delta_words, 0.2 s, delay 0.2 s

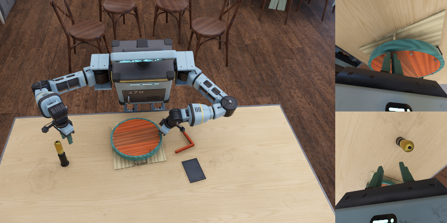R -492 1248 1008, 0 100 1, -77 -1 64, 44. L -7 1399 1187, -40 90 18, -46 -2 -89, 6. Base. Camera 1495, 2 71 70, 100 -3 0

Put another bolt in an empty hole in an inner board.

L right 1 down 3 near 1 close 6 B500500500
